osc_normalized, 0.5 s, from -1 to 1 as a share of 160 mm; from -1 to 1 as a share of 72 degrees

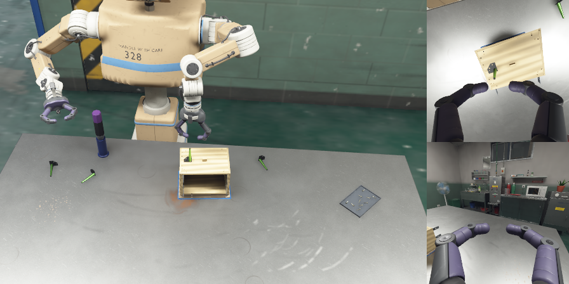R 418 -279 312, 90 43 0, 43 -90 -1, 26, tips 0 -21 130, 0 21 131. L 397 200 248, -1 1 -100, 18 98 1, 33, tips 0 26 130, 0 -23 131. Base. Camera 1726 316 1416, -75 -2 -66, -5 100 3

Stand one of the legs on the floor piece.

[0.001, 0.001, 0.000, 0.000, 0.000, 0.000, 0.59, 0.000, 0.000, 0.000, 0.000, 0.000, 0.000, 0.037, -0.048, -0.135, -0.003, -0.004, 0.167, 0.54, 0.000, -0.036, -0.009, 0.000, 0.000, 0.000, 0.000, 0.000, 0.000]
